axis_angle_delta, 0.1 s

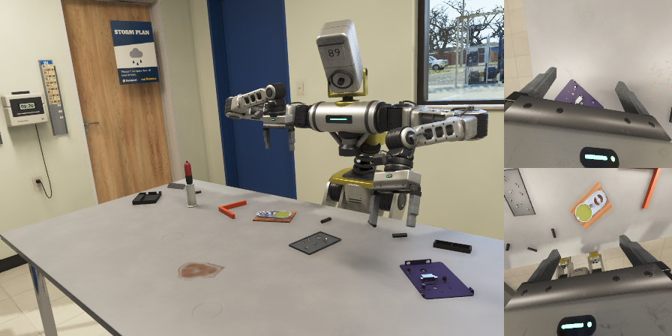R 312 -138 280, 0 0 -100, 0 -100 0, 110. L 561 427 178, 47 9 -88, -27 -93 -24, 110. Base. Camera 1416 835 549, -68 -70 -23, -70 71 -9

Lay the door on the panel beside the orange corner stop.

right position: 0.0 0.0 0.0
left position: -4.0 2.4 -2.5; rotation: -0.24 0.77 0.60 15.1
base: 0.0 0.0 0.0
